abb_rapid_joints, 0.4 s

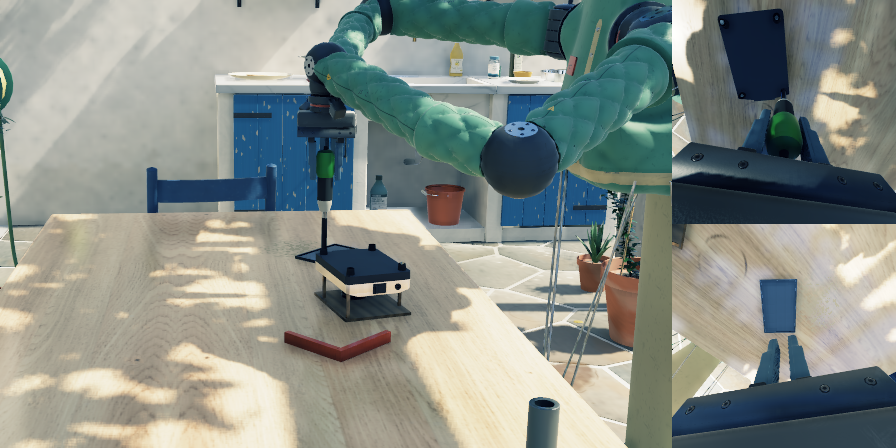R joints 97 45 -108 117 88 -76 15, 677 -148 212, 1 0 -100, 84 -54 0, 13. L joints 66 42 -65 111 75 -105 -32, 726 162 250, 1 2 -100, 100 -10 0, 36. Torso joints 719. Camera 951 1983 593, -13 -96 -24, -99 13 2
T_ROB_R: MoveAbsJ [96.7,44.8,-107.6,117.1,87.7,-76.0,15.0], vmax, fine, tool0;
T_ROB_R: g_MoveTo 13.0;
T_ROB_L: MoveAbsJ [66.2,41.9,-64.9,111.3,75.3,-104.5,-32.0], vmax, fine, tool0;
T_ROB_L: g_MoveTo 36.5;
Set_torso [719.1];

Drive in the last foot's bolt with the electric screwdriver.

T_ROB_R: MoveAbsJ [96.9,44.8,-107.5,117.2,87.9,-76.2,15.0], vmax, fine, tool0;
T_ROB_L: MoveAbsJ [71.2,43.5,-68.5,112.3,79.3,-103.0,-30.7], vmax, fine, tool0;
T_ROB_L: g_MoveTo 0.5;
Set_torso [716.5];
